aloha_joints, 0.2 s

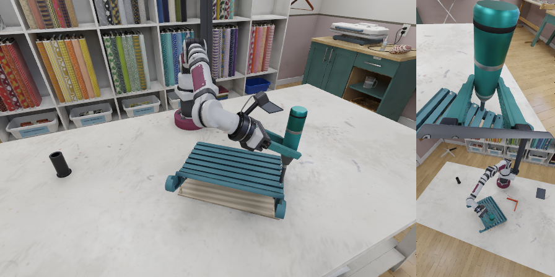R joints 16 62 48 36 94 44, 599 50 221, 28 84 -46, 95 -32 0, 38. Camera 926 -336 564, -75 35 -56, 42 91 0
[0.282, 1.084, 0.845, 0.633, 1.640, 0.776, 0.47]

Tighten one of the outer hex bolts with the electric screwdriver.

[0.282, 1.079, 0.841, 0.630, 1.646, 0.781, 0.00]
